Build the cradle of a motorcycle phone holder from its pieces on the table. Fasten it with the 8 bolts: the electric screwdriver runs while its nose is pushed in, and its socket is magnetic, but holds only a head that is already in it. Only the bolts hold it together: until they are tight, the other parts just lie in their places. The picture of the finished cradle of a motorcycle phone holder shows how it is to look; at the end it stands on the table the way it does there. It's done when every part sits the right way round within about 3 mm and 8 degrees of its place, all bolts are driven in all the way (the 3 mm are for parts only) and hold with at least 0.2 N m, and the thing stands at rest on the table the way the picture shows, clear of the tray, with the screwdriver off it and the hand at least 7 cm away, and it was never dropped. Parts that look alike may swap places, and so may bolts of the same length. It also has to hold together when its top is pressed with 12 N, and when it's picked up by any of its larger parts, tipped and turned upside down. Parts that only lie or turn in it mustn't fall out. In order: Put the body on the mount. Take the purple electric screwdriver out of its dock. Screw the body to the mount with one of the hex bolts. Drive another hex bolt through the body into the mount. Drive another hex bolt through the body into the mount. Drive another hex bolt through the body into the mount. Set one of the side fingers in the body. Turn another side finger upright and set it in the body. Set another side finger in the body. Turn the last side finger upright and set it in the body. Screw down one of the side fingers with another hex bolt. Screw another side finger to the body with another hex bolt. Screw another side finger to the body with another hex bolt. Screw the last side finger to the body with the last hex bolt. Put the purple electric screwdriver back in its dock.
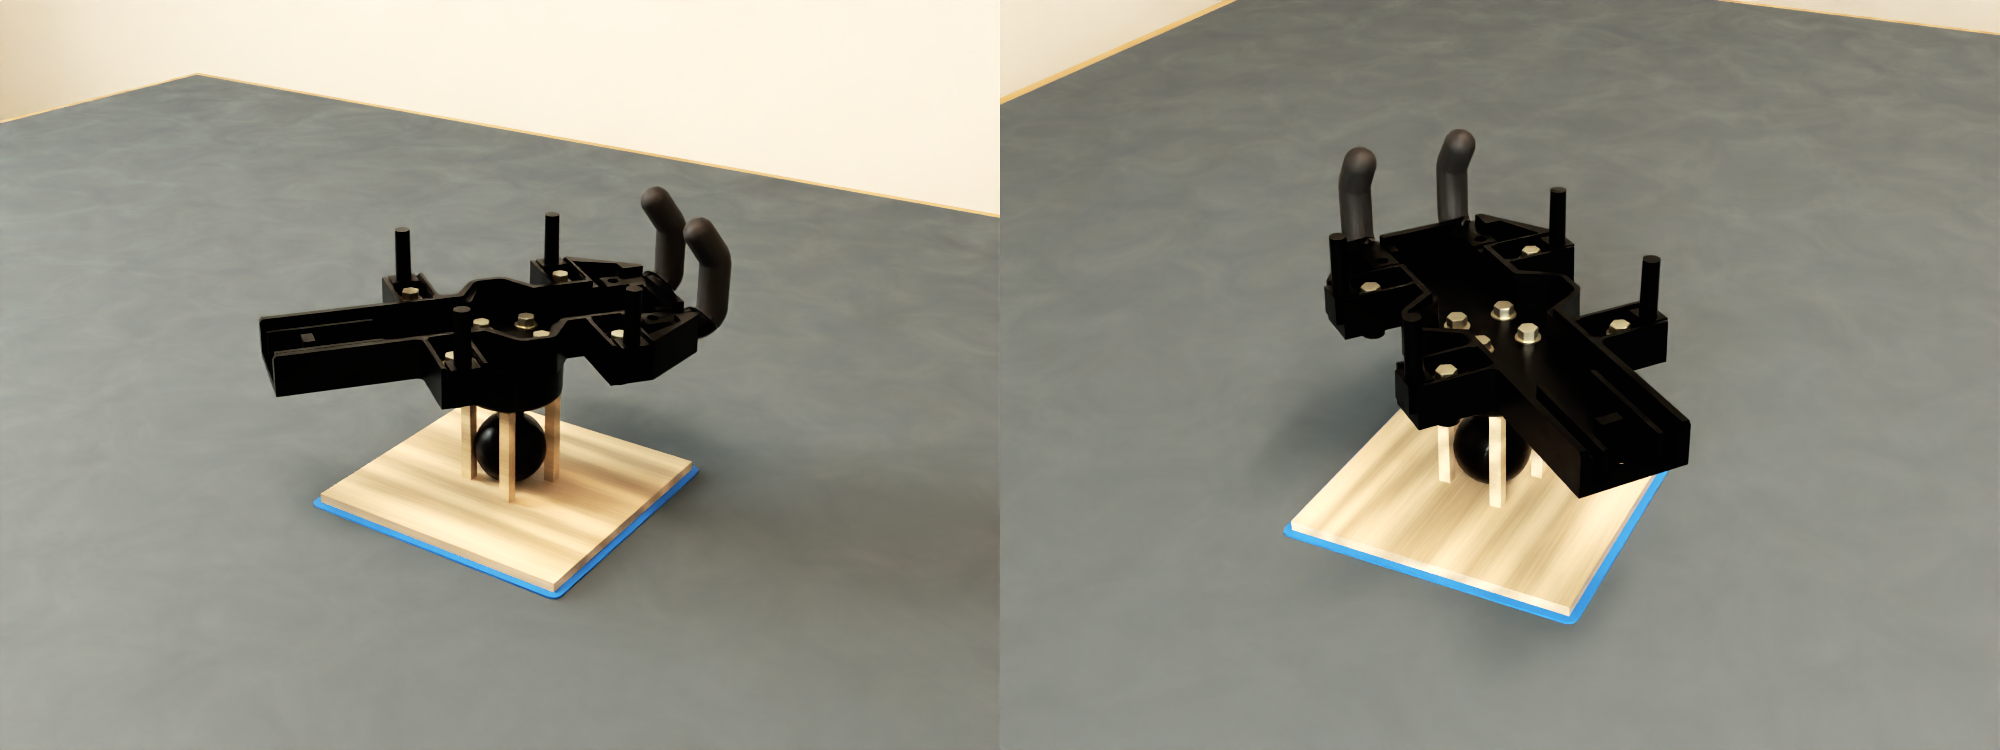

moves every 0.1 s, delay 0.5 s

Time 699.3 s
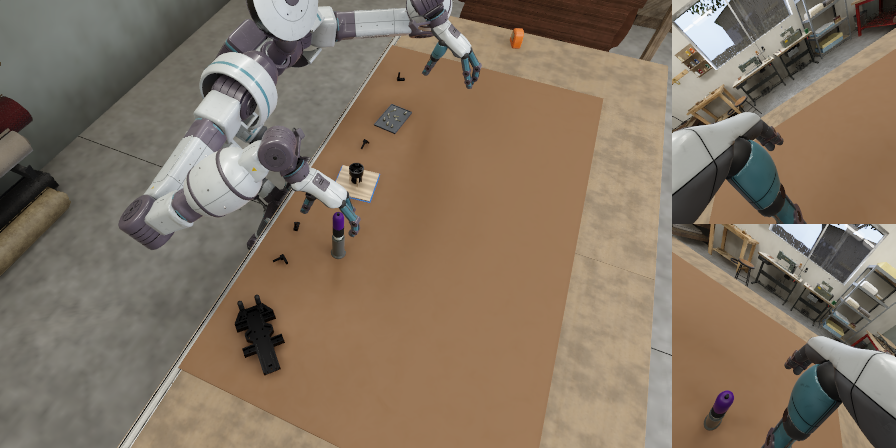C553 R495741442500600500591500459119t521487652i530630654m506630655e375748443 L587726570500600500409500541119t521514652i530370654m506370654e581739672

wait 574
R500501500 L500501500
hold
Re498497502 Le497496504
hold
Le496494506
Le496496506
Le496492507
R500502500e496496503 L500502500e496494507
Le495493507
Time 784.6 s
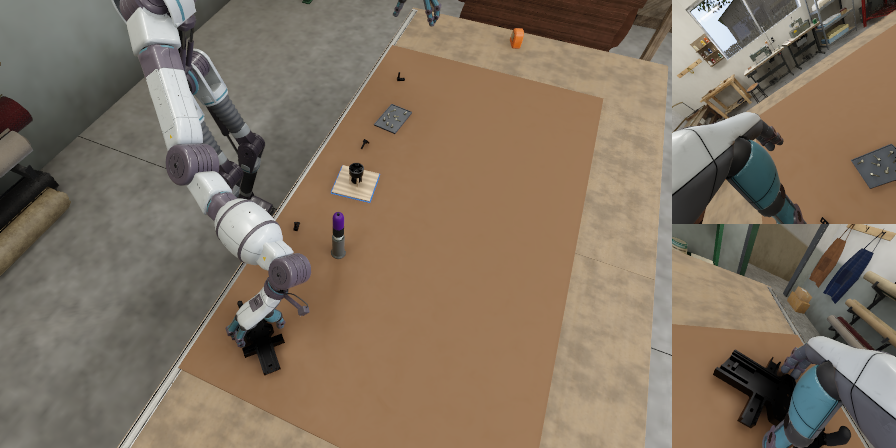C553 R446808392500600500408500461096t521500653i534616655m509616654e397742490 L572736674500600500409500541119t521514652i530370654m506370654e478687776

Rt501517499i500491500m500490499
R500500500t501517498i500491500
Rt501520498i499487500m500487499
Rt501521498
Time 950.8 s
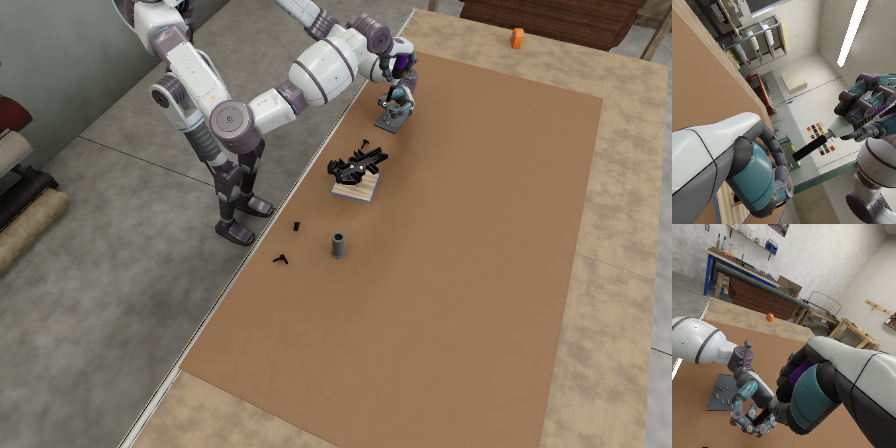C553 R546728575505599511583490555025t521538652i533582654m509583653e433710493 L539762575421482442442496581000t526450632i529433635m509444579e484764704

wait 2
R499500500499499500500
R496501502497499500500
R494503504496499500500
R495503503
R498502501
R500501500
R500501500
R500501500500499500500e500498499
R499500499500497500500 Lt502493497
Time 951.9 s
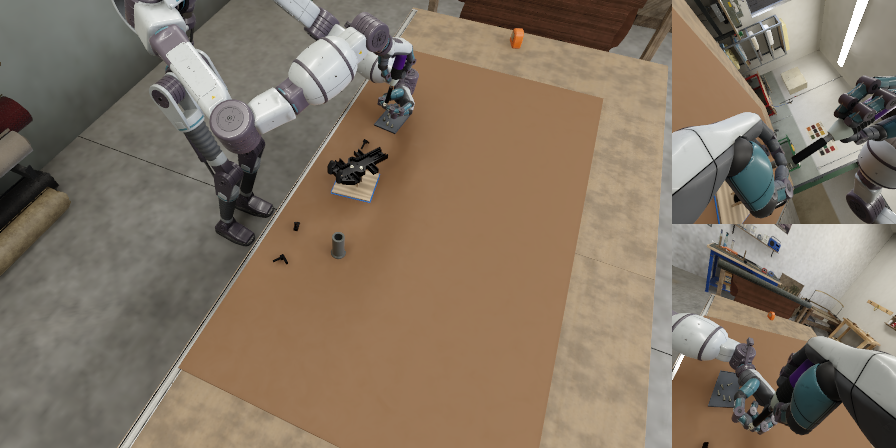C553 R545729576505600507582492556025t521538652i533582654m509583653e433709493 L539762575421482442442496581000t526450632i529433635m509444579e484764704

R497499499501496498500
R494499499501496496500 L500499500
R490499499501494494500
R488499499501493491500
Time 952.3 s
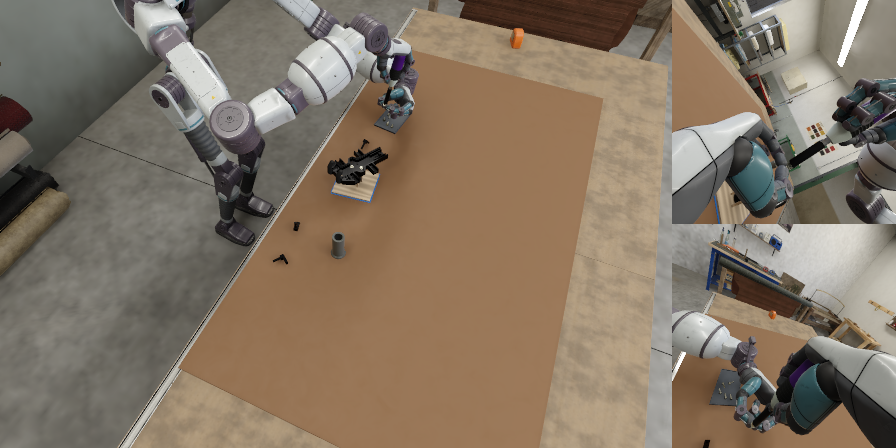C553 R544730576505600507582492557025t521538652i533582654m509583653e433710493 L539762575421482442442496581000t526450632i529433635m509444579e484764704

R488501500500493489500
R489502499500493490500
R494501500500496494500
hold
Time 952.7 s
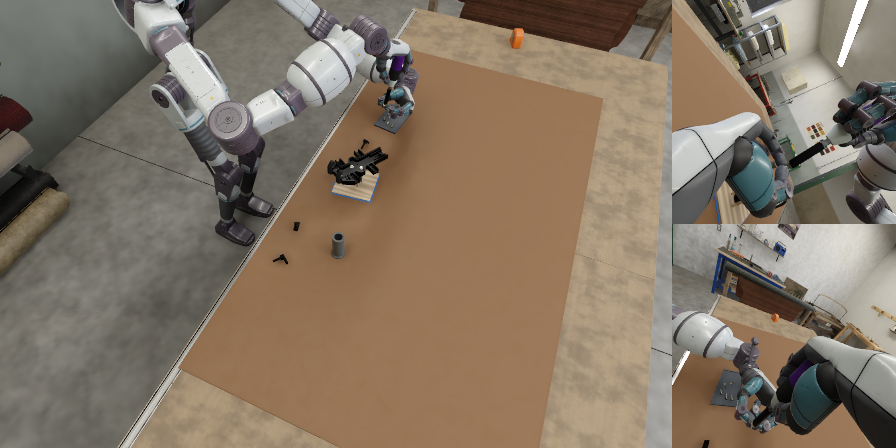C553 R544730576507599508579490560025t521538652i533582654m509583653e431710492 L539762575421482442442496581000t526450632i529433635m509444579e484764704

R500500500
Rt502523492
hold
hold
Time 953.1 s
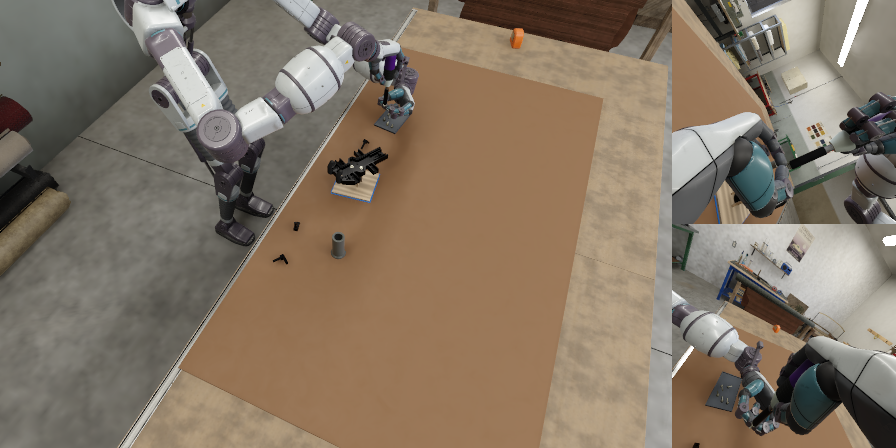C553 R539730576520598510570479568025t522538652i533583654m509583653e424714488 L539762575421482442442496581000t526450632i529433635m509444579e484764704

Lt501495497i500506496
Lt500498499i500502499
Lt500501500i501500500
Li501499500
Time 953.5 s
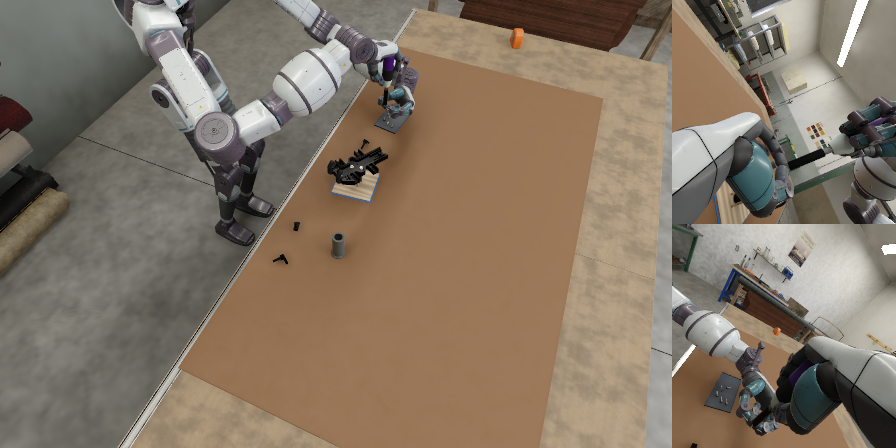C553 R539731576521597510570478568025t522538652i533583654m509583653e423715488 L539762575421482442442496581000t526450632i529433635m509444579e484764704

Lt500501500i500499500
Lt500502500i500498500
Lt500503500i500497500
Lt500502500
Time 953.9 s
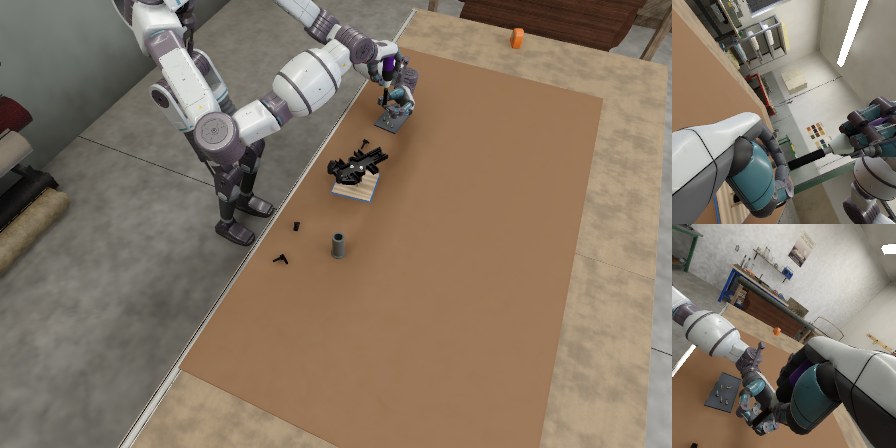C553 R539731576521597510570478568025t522538652i533583654m509583653e423715488 L539762575421482442442496581000t526451632i528432635m509444579e484764704

Lm500501502
L500501500t499504500i499497500m500501507
L499503501i498497500m500502509
L499507500m500501509
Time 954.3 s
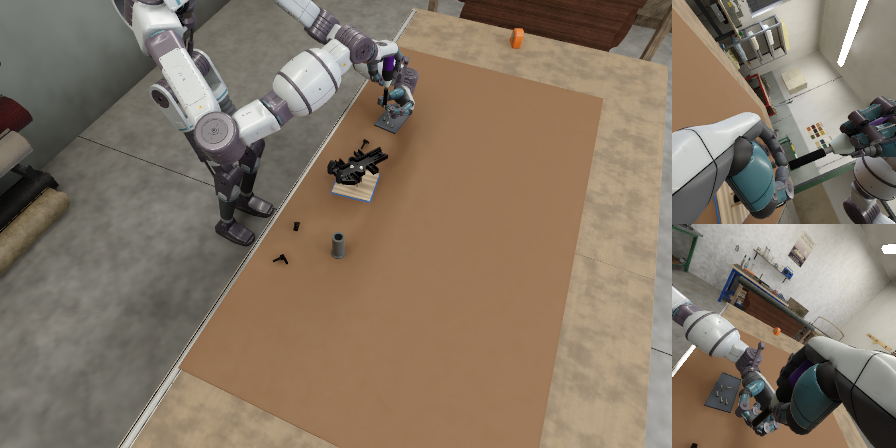C553 R539731576521597510570478568025t522538652i533583654m509583653e423715488 L539762575421482442442496581000t526452632i529430635m509444579e484764704

L500510500t499502501m499500507
L500511500
L500511501
L500507501m500499501
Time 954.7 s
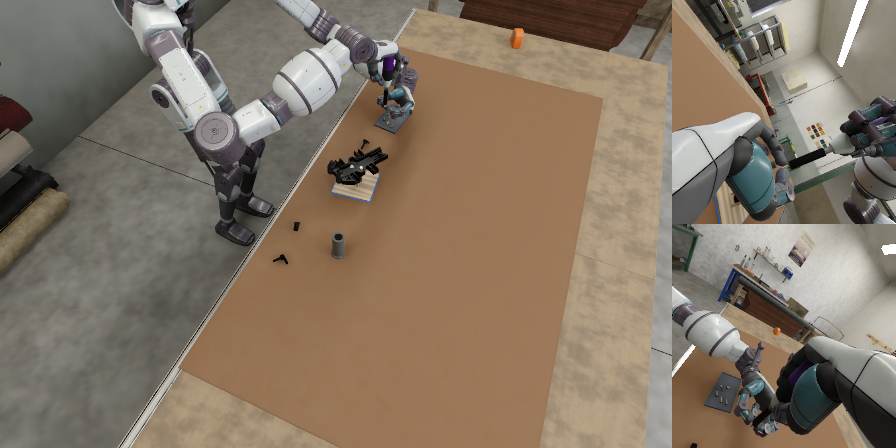C553 R539731576521597510570478568025t522538652i533583654m509583653e423715488 L539762575421482442442496581000t525456632i528427635m509446583e484764704

hold
L500500500
hold
hold
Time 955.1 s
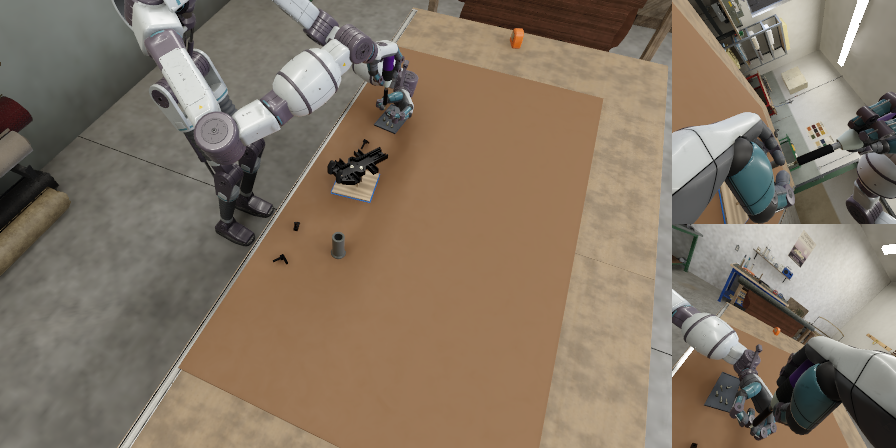C553 R539731576521597510570478568025t522538652i533583654m509583653e423715488 L539766575421482442442496581002t524458633i527426635m508446592e483765703

hold
hold
hold
hold
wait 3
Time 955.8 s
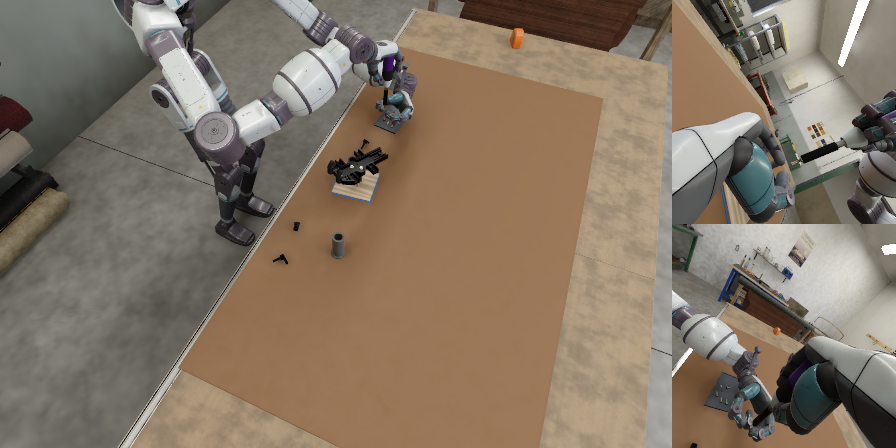C553 R539731576521597510570478568025t522538652i533583654m509583653e423715488 L539768575421482442442496581003t524459634i527425635m508445592e483765702

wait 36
Rt501523492
hold
hold
hold
hold
hold
hold
hold
R500497499 L500504500
R499496497500502501500 L500508501
R496497490501504502500 L502514504501501497500
R492500483501506502500 L504517507503502494500
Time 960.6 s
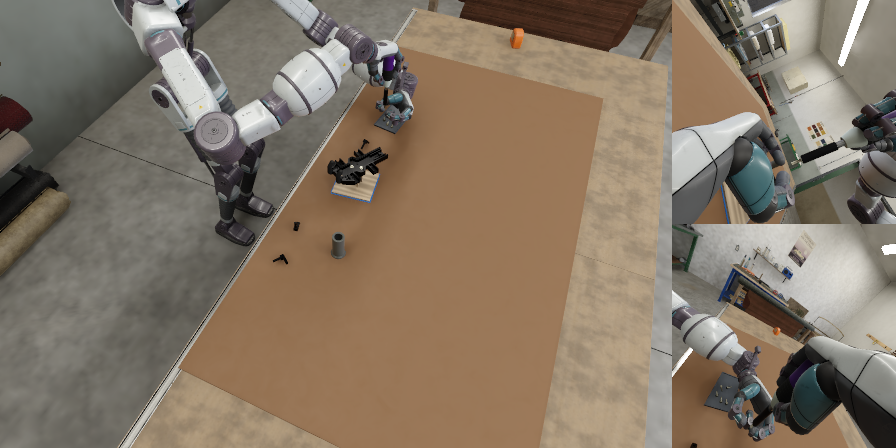C553 R539731576521597510570478568025t521538652i533583654m509583653e423715488 L539768575421482442442496581003t524459634i527425635m508445592e483765702

R487504474501507503500 L509519512506503488500e514487503
R483509467500508503500e472497484 L511518517509504483500
R482513461500509504500 L516513523511506477500
R482515458501509504500 L516511526513507474500
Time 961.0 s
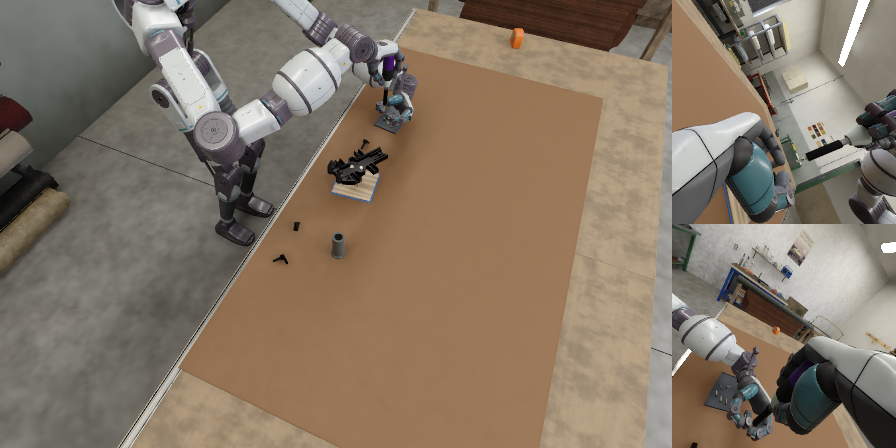C553 R539730575520597510571478567025t521538652i533583654m509583653e423715487 L539770576421482442442496581003t524458634i527425635m508445592e482766702

R481515456501509504500 L518509528514507473500
R480515456501509504500 L516509528515508472500
R480512457500509504500e465494486 L517509529514508472500
R481512459500508503500 L518510531513507472500
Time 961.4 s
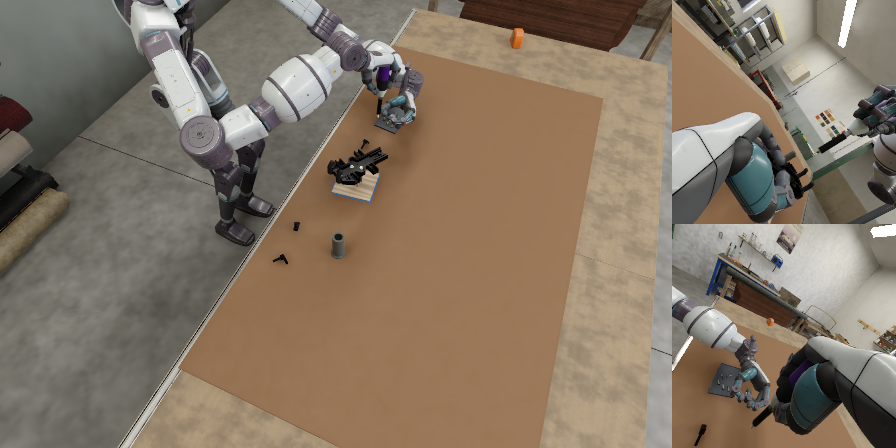C553 R533733563518598508578481559025t521538652i533583654m509583653e415714483 L543779582417503445445499583003t524458634i527425635m508445592e487762703

R485515466500507503500 L519513533513507472500e510475525
R489519474500505502500 L519513534512507471500
R494523484500503502500 L520515536510507471500
R498525492 L520516537509507470500
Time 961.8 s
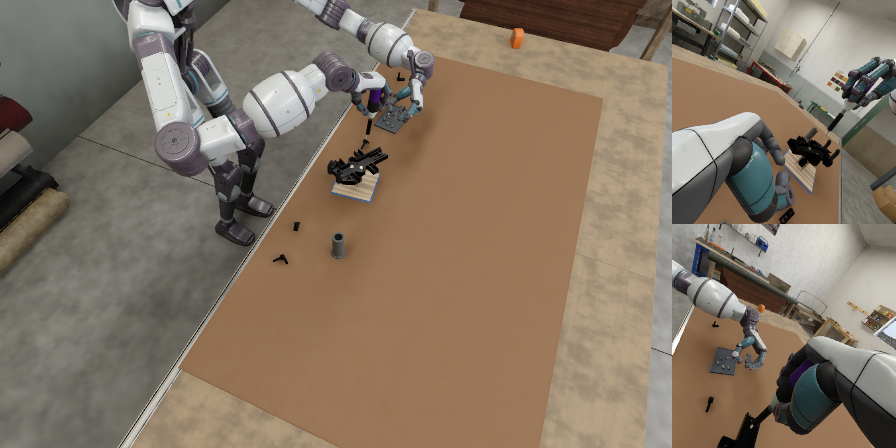C553 R526739545513599508586485548025t521538652i533583654m509583653e400714477 L550784593421544459454501589003t524458634i527425635m508445592e495751709

R499525498 L517517535510507470500
R499522499e495505501 L514518530510507471500e494487528
R499516499 L509519521508506474500
R500511500 L506518514507505477500
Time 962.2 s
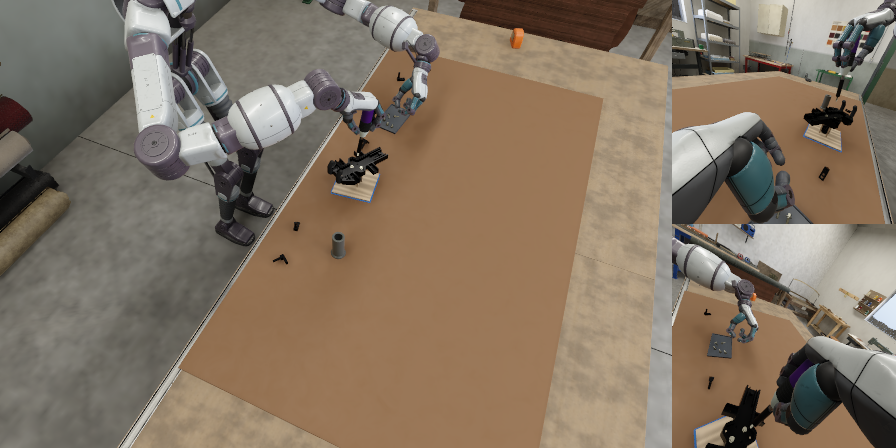C553 R520745533511599507591487540025t521538652i533582654m509583653e389713473 L557790606439575474463502593003t524458634i527425635m508445592e500741719

R500505501 L502516507505504483500
L501511502503503489500
Rt502523492 L499507500502501494500
hold
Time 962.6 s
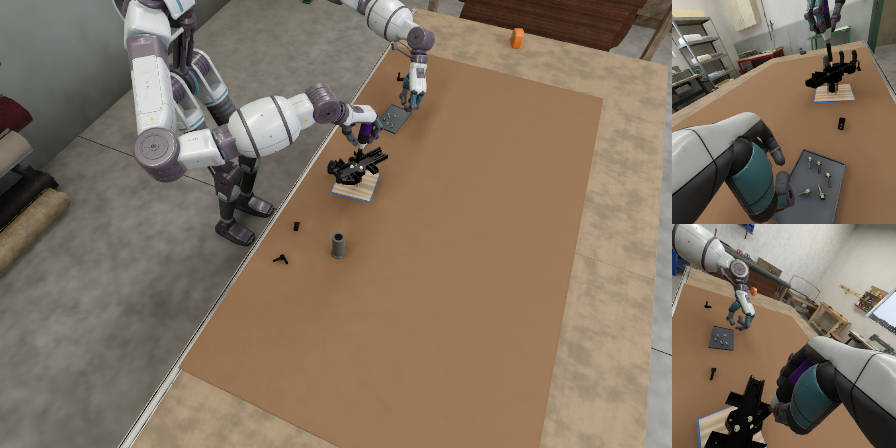C553 R519756531509599507591488540025t521538652i533582654m509583653e386716473 L567800622478597492474502597003t524458634i527425635m508445592e498736730

hold
hold
hold
hold
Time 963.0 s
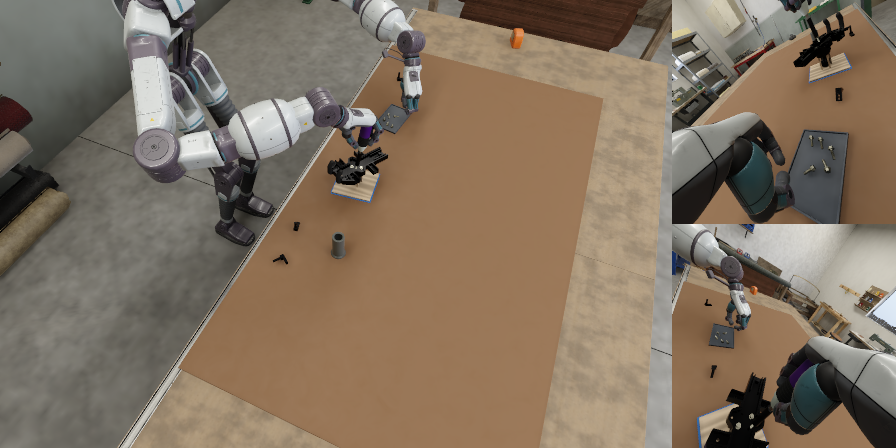C553 R519759531510599507591488540025t521538652i533583654m509583653e386717474 L569806625499600499479500598003t524458634i527425635m508445592e495735735

hold
hold
hold
hold
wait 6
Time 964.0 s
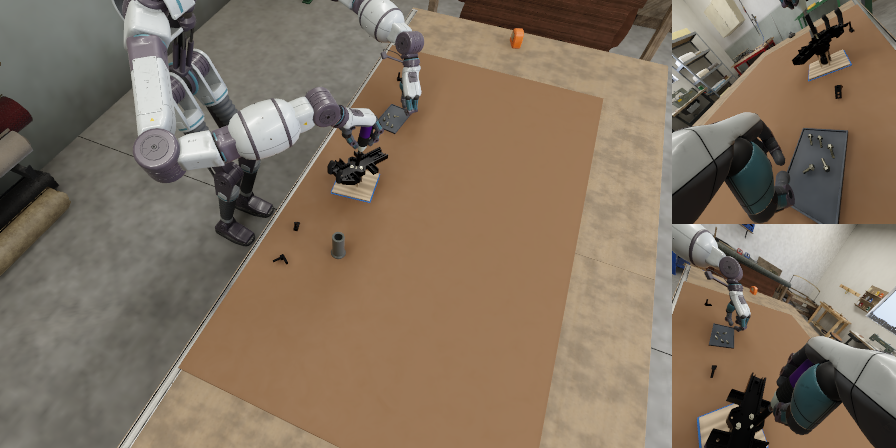C553 R519759531510599507591488540025t521538652i533583654m509583653e386717474 L569806625500600500479500598003t524458634i527425635m508445592e495735736

hold
hold
hold
hold
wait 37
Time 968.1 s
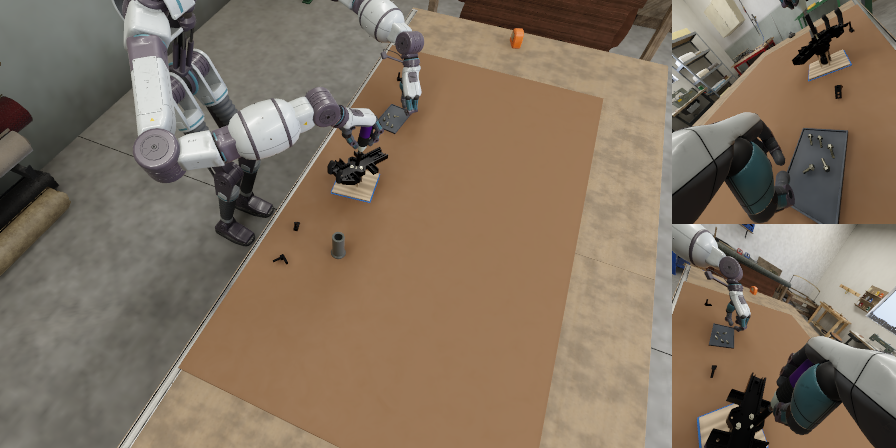C553 R519759531510599507591488540025t521538652i533583654m509583653e386717474 L569806625500600500479500598003t524458634i527425635m508445592e495735736

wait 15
R499501500
R499503501
R499505501
R500505501
R500504500
R500502500
R499501500
Rm500488496
R500500500
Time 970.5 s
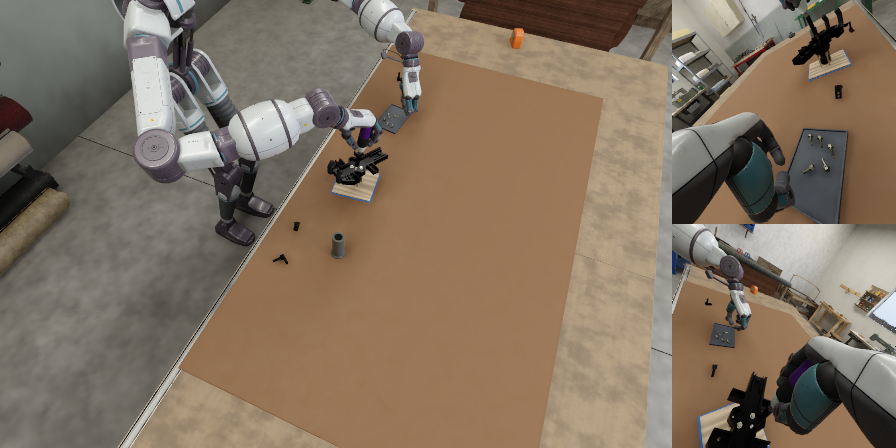C553 R519760531510599507591488540025t521538652i533583654m509583653e386718474 L569806625500600500479500598003t524458634i527425635m508445592e495735736

R501500500
R499500500500501498500
R495500501500501496500
R492500501499500495500
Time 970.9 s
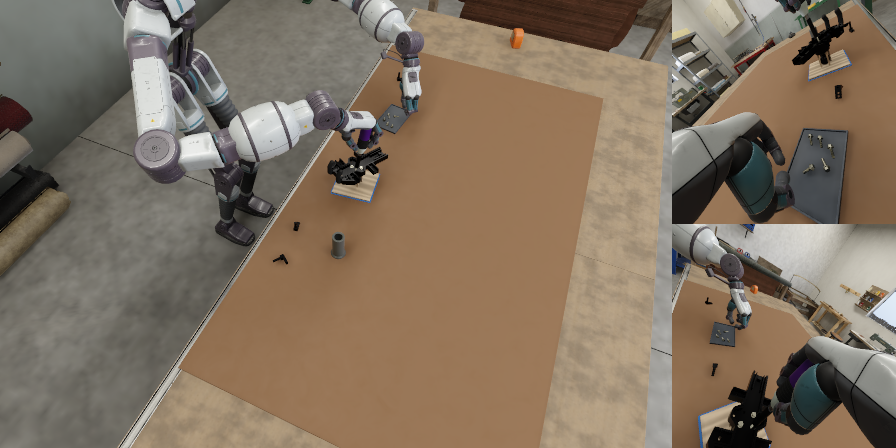C553 R519762531510599507591488540025t521538652i533583654m509583653e385718474 L569806625500600500479500598003t524458634i527425635m508445592e495735736

R492499502499500494500
R493500502499500494500
R493501501499500494500 L500500501
R493500501499500495500
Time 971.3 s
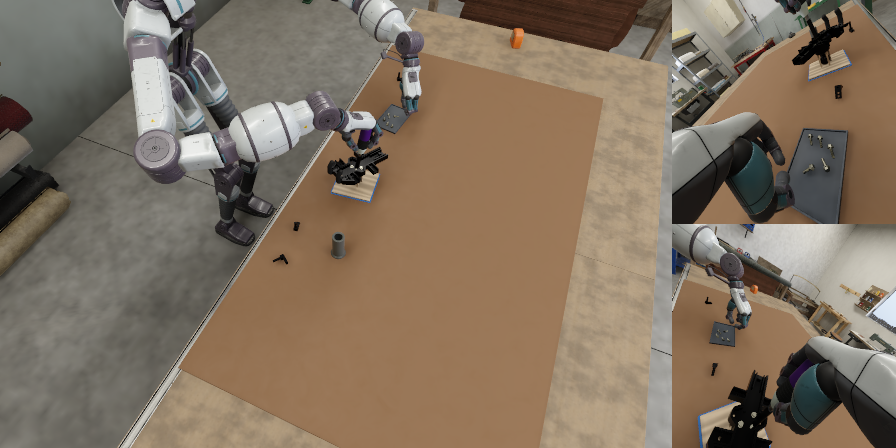C553 R519762531510599507591488539025t521538652i533582654m509583654e385719474 L569806625500600500479500598003t524458634i527425635m508445592e495735736

R494501501499500496500
R497501501
R499502501
R501502500
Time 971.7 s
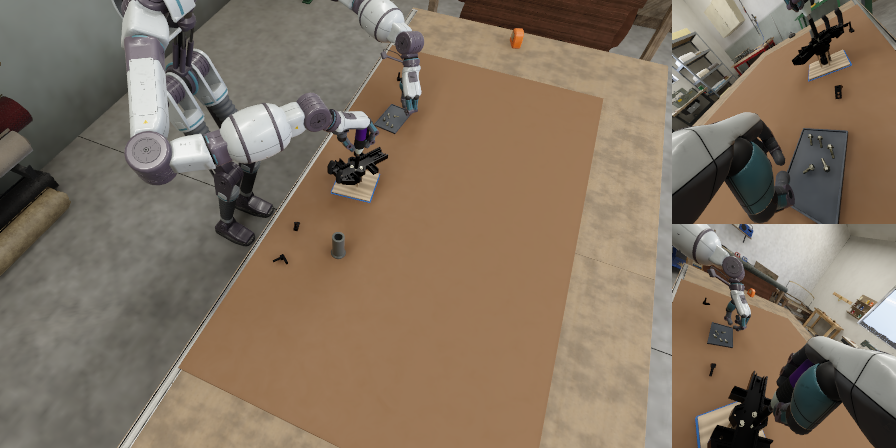C553 R517762532517598506590482539025t521538652i533582654m509583654e379719473 L568806625500600500479500598003t524458634i527425635m508445592e495735736

R501502500
hold
hold
hold
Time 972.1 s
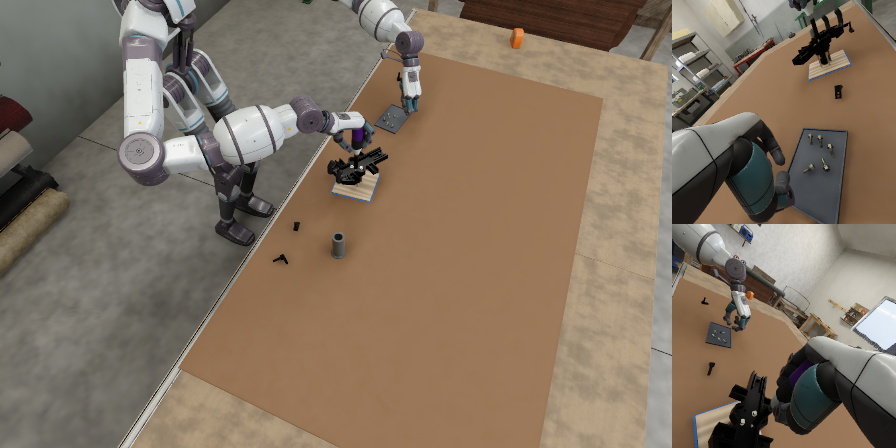C553 R515763532523597504589477539025t522538652i533583654m509583654e375720473 L569806625500600500479500598003t524458634i527425635m508445592e495735736

hold
hold
hold
R499502500
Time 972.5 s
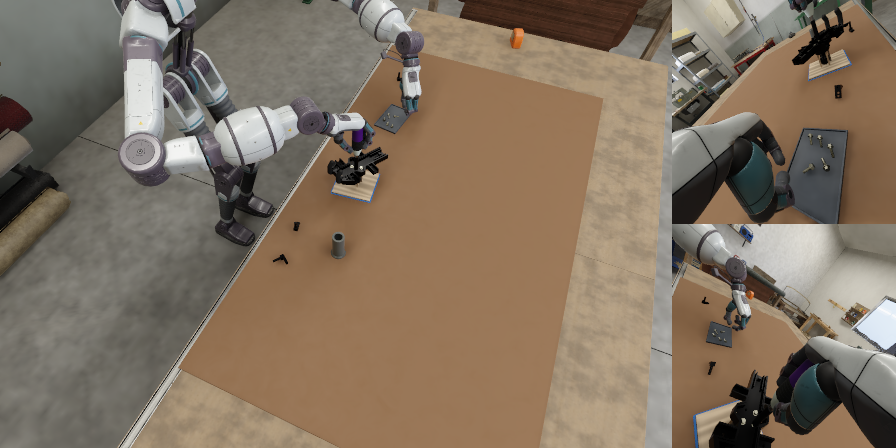C553 R515764532523597505589477539025t522538652i533583654m509583654e375720473 L569806625500600500479500598003t524458634i527425635m508445592e495735736

R499505500
R500508500
R500509500t503523492
hold
R499505499
R500505499
R501505499
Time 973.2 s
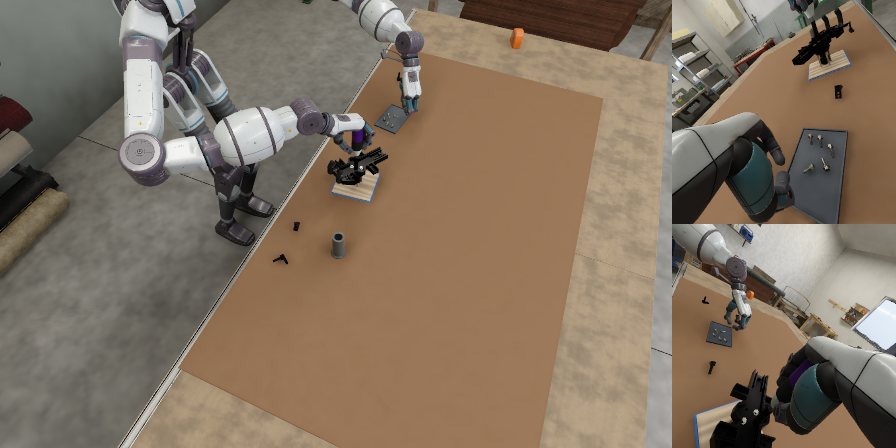C553 R515765532524597505589477539025t522538652i533582654m509583654e375720473 L568806625500600500479500598003t524458634i527425635m508445592e495735736

R501505500
R500505501
hold
R500505500
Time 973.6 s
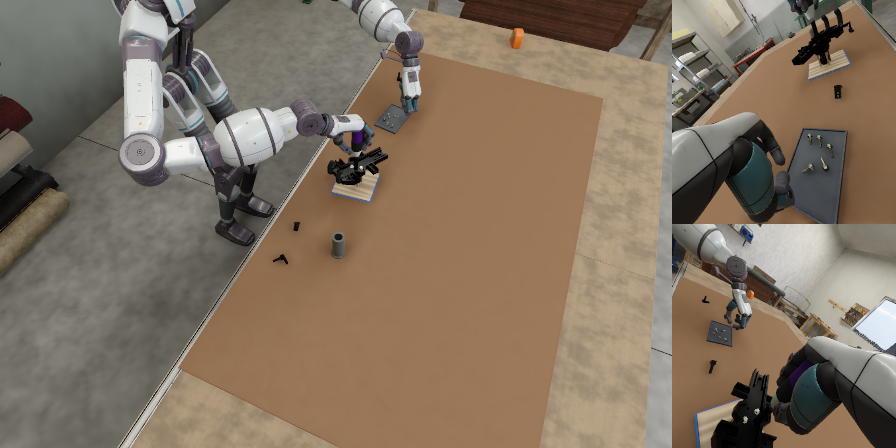C553 R515766532524597504589476539025t522538652i533583654m509583654e375721473 L568806625500600500479500598003t524458634i527425635m508445592e495735736

R500505499
hold
hold
Rm499488495
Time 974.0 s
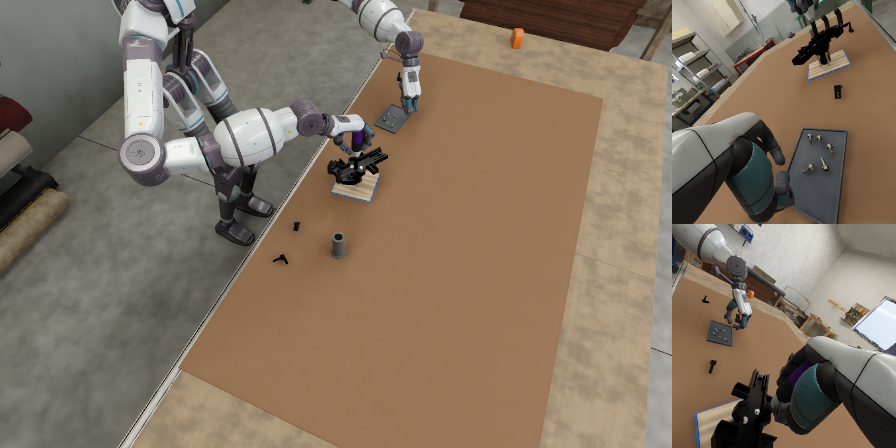C553 R515766532524597504589476539025t522538652i533583654m509583654e375721473 L568806625500600500479500598003t524458634i527425635m508445592e495735736

hold
Re498520509
hold
L499501499500500501500
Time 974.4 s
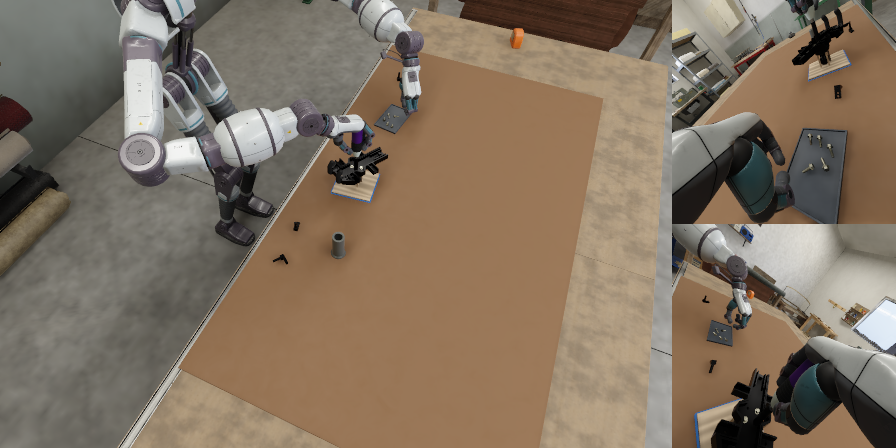C553 R515766532524597504589476539025t522538652i533583654m509583654e375721473 L568806625500600500479500598003t524458634i527425635m508445592e495735736

L497502500500500503500
L494504500499500505500
R500505500 L491507499499499508500
Rt502522492 L489509498499499510500
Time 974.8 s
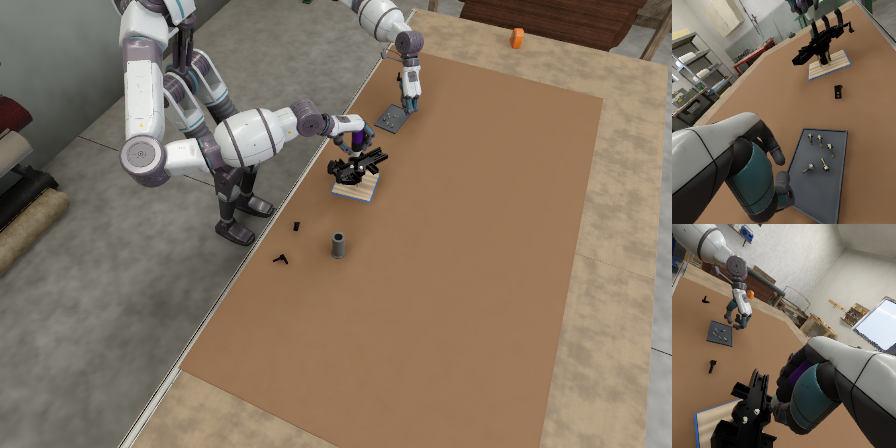C553 R515766532524597505589476539025t522538652i533583654m509583653e374723474 L568806625500600500479500598003t524458634i527425635m508445592e495735736

L488511498499500510500
L490511499499500508500
R500505500 L494512500
L497511500500499502500
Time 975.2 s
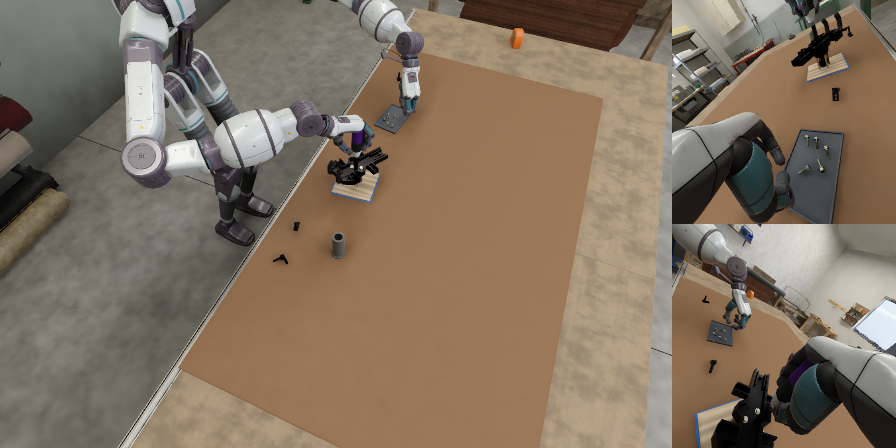C553 R515766532524597505589476539025t522538652i533583654m509583653e374726476 L566807625495600499479500598003t524458634i527425635m508445592e494735736

L499510500500500501500
R500505499 L500508500500500501500
L501506500
hold
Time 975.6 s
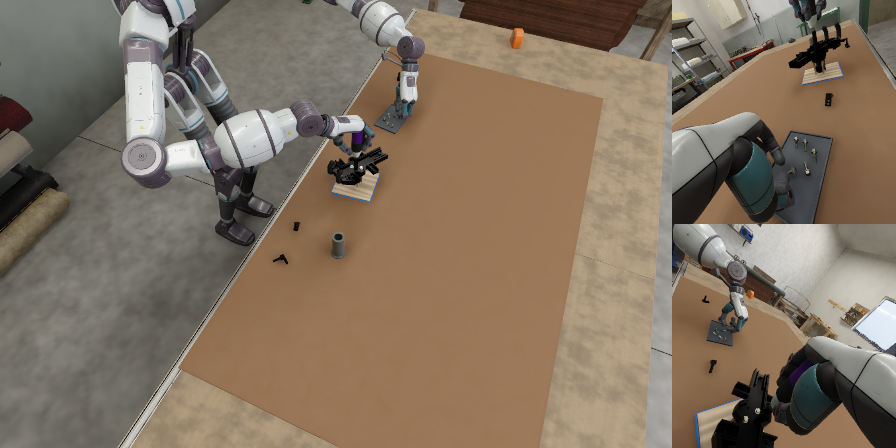C553 R515766532524597505589476539025t522538652i533582654m509583653e374726476 L561811624483598498478499598003t524458634i527425635m508445592e494738733

R500505500
hold
R500506500
Rt507523493 Li500499501
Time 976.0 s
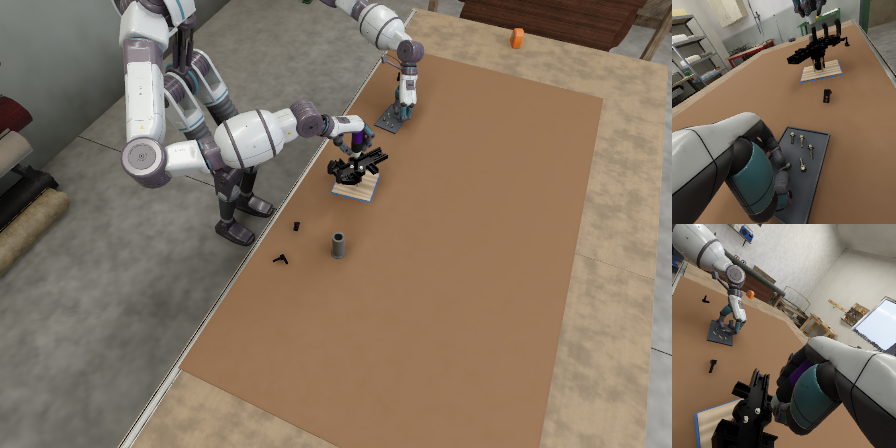C553 R515767532524597505589476539025t522538652i533582654m509583653e374726476 L561815625481598497478498598002t524458633i527425635m508445592e494740732

hold
R500505499 Lt499501501
Li499499501
L500500499
